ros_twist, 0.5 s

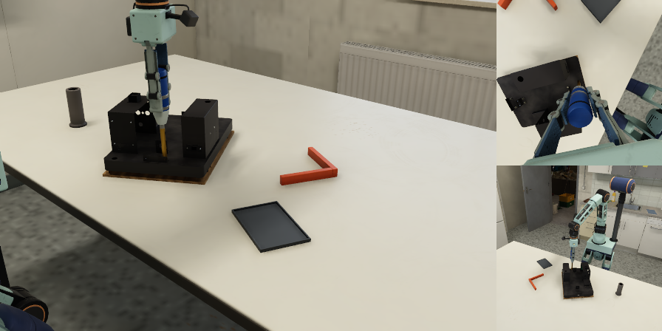R 431 -103 182, 0 0 -100, -84 -55 0, 36. Base. Camera -203 -953 514, 66 62 -42, 69 -73 0

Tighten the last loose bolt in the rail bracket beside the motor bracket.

twist: {linear: {x: -0.001, y: -0.001, z: -0.001}, angular: {x: 0.00, y: 0.00, z: 0.00}}
gripper: {position: 0.027}
cmd_vel: {linear: {x: 0.000, y: 0.000}, angular: {z: 0.000}}
